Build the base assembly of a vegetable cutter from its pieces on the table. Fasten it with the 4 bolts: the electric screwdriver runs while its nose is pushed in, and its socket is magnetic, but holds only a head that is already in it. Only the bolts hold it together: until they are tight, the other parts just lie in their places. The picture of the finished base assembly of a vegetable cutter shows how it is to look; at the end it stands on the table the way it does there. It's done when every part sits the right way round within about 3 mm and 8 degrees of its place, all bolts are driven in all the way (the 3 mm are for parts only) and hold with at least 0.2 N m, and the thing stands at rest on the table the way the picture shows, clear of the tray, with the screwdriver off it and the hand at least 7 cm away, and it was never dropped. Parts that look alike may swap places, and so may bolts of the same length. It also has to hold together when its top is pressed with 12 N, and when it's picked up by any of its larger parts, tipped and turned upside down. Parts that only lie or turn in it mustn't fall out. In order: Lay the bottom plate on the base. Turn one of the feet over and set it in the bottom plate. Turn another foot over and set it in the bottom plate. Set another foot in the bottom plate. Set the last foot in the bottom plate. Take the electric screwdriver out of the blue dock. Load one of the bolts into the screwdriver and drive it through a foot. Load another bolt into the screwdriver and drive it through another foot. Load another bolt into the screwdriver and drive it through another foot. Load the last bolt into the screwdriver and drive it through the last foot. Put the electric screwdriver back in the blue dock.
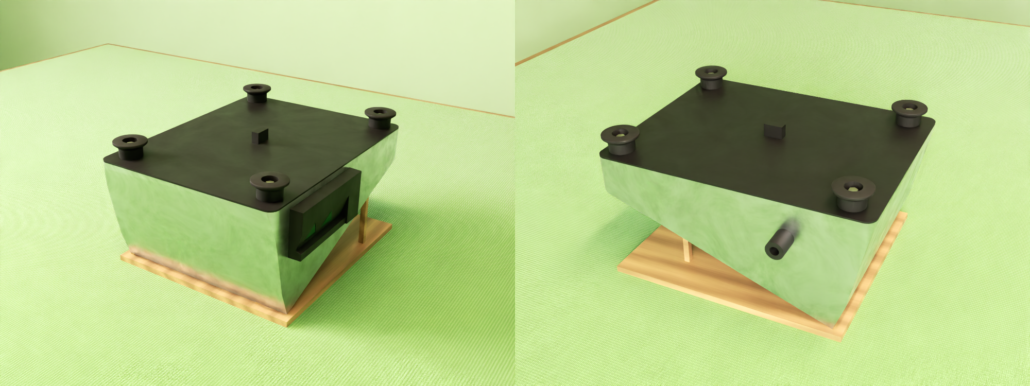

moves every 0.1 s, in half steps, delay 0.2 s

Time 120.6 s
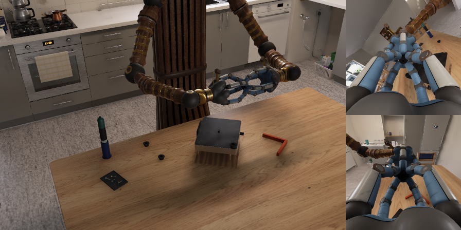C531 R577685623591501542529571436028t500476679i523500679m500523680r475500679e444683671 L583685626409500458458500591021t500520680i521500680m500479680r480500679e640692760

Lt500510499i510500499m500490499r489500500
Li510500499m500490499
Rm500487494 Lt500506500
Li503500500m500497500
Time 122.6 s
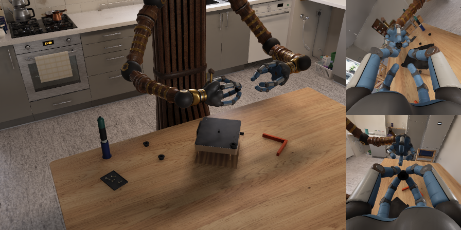C531 R568687617589511544528562427028t500476679i523500679m500523680r475499679e439678668 L600686637411517458458500591044t500532679i532500679m500468679r468500679e648689769

R472510480467494514500 L540498538515502467500
R472510482467494514500e482462476 L538498537515502467500
R472508482467492514500 L540500538515502467500
R470510481468492512500 L539500540515500467500
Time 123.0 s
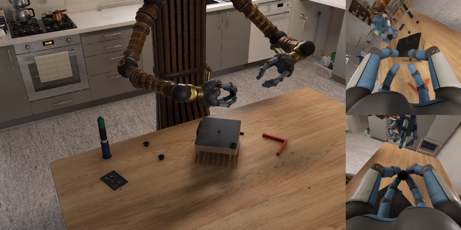C531 R562690612585531543527545415028t500476679i523500679m500523680r475499679e436671663 L609687646418543461457500590044t500532679i532500679m500468679r468500679e660680775

R470508481468490512500 L537498541515500467500e548440507
R472506482467488514500 L534498542515502467500
R472508482469488514500 L535500540517502467500
R472512480471486515500e499456475 L535502540517500467500
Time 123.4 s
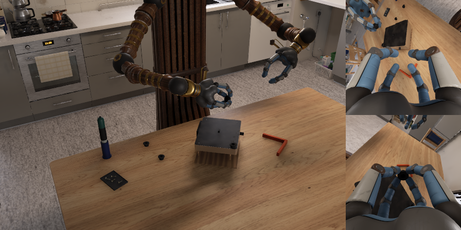C531 R555693608578549539531525408028t500476679i523500679m500523680r475500679e432664660 L618688654432566468457500590044t500532679i532500679m500468679r468500679e670669778

R474510481473482515500 L533502540515500467500
R475508485473482515500 L533502540515502469500
R475512485472482517500 L533502540517502469500e529440491
R474510483472482517500 L535502540515500467500
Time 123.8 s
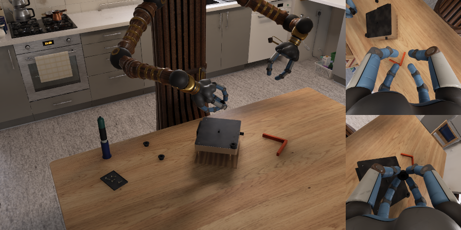C531 R549696603567565535540508409028t500476679i523500679m500523680r475500679e430655655 L626690663451584477457500590044t500532679i532500679m500468679r468500679e678657780

R474510483473482515500 L537504541515500467500
R474510483473482515500 L535504540517502467500
R474508483475482516500 L533504538517502469500
R474508483474480518500e510460480 L530504535514500471500
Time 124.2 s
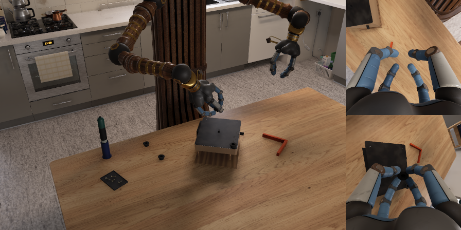C531 R543700598554579529552495415028t500476679i523500679m500523680r475500679e430648652 L635691673473595487457500590044t500532679i532500679m500468679r468500679e684645780

R474510483476478518500 L527502532511500474500
R476510483480478520500r511501495 L522500527510500478500
R475510485482476520500 L516500519509500484500
R474508483482476520500 L509500513505500489500e504478485
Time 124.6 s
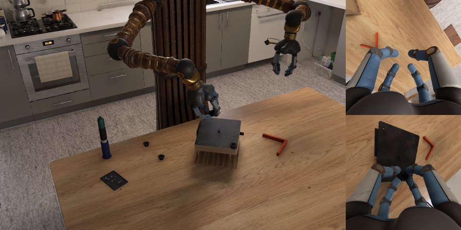C531 R537703593540589521566488426028t500476679i523500679m500523680r475500679e430640648 L643692680493600497458500591044t500532679i532500679m500468679r468500679e686635779

R474510483482476520500e522466479 L504500507
R476512483482476520500
R476510481484476521500r511500494
R476510481484476521500
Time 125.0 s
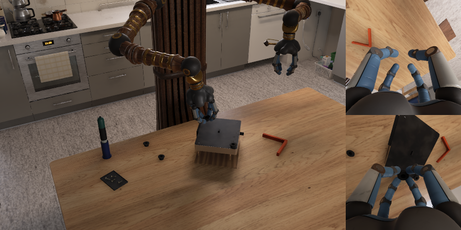C531 R531705589522596514581490442028t500476679i524500679m500523680r475500679e433634645 L645692682500600500458500591044t500532679i532500679m500468679r468500679e688631777

R477512485482476520500
R476516487485478519500
R481530493488482513500
R486542496491488510500e516506496
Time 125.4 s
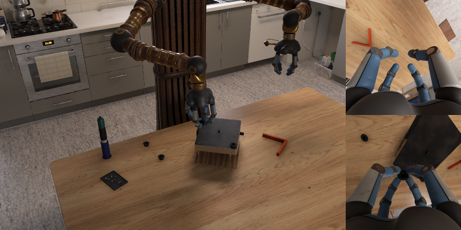C531 R525709584506600505591496459028t500476679i524499679m500523680r476500678e436628642 L645693682500600500458500591044t500532679i532500679m500468679r468500679e688631777

R494542500
R498528499
R499514502
R499504502i490500495
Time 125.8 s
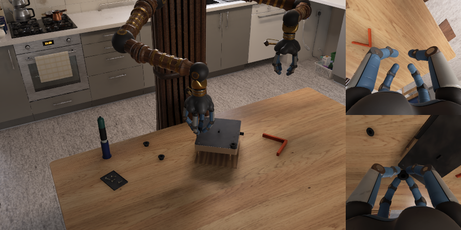C531 R522717583500600500594500466028t500476679i524499679m500523680r476500678e437629642 L645693682500600500458500591044t500532679i532500679m500468679r468500679e688631777

hold
hold
Rr510500495
hold
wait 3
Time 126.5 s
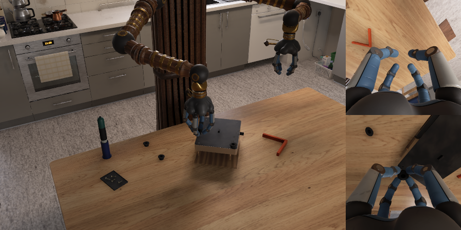C531 R523719583500600500594500466028t500476679i524499679m500523680r476500678e438630642 L645693682500600500458500591044t500532679i532500679m500468679r468500679e688631777

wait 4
R499502502
R500514500
R500528500
R499536502
R499538504e515516500
R497530503
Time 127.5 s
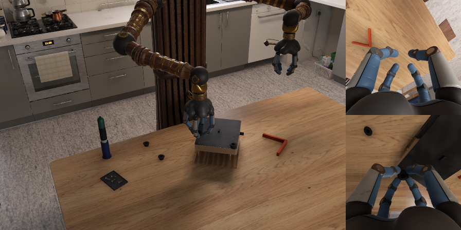C531 R523721582500600500594500466028t500476679i524499679m500523680r476500678e439632642 L645692682500600500458500591044t500532679i532500679m500468679r468500679e688631777

R496520501
R498516501
R498514501
hold
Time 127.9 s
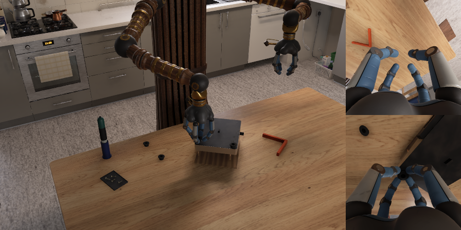C531 R522729582500600500594500466028t500476679i524499679m500523680r476500678e440635643 L645693682500600500458500591044t500532679i532500679m500468679r468500679e688631777

R499502504t499507497
Rm499487493
hold
hold
